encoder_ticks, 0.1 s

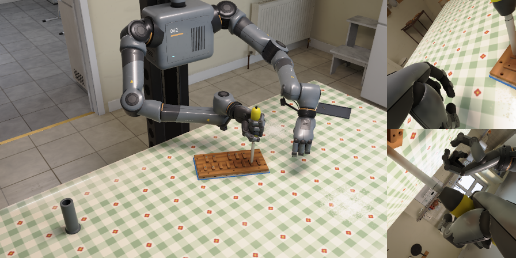R joints 37 32 -56 91 -42 -52 4, 697 -78 187, 84 -55 -3, 55 84 -1, 0, tips 38 58 105, 24 37 71, 6 36 70, -12 33 64. L joints 59 31 -48 63 68 -55 -11, 735 93 70, 0 0 -100, -72 70 0, 2, tips 17 -33 107, 25 -59 109, 6 -44 75, -13 -40 66. Torso joints 597. Base. Camera 1553 -823 950, -72 42 -55, 52 86 -2
2472,2407,1409,3081,1566,1458,2090,0,38,58,105,24,37,71,6,36,70,-12,33,64,2716,2396,1497,2760,2824,1422,1921,2,17,-33,107,25,-59,109,6,-44,75,-13,-40,66,597,0,0,2048

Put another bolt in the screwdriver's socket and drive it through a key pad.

2470,2406,1407,3074,1560,1460,2096,0,37,62,103,22,45,57,9,46,57,-11,44,55,2718,2395,1497,2756,2826,1422,1919,1,17,-34,107,25,-59,109,6,-44,74,-13,-40,67,597,0,0,2048
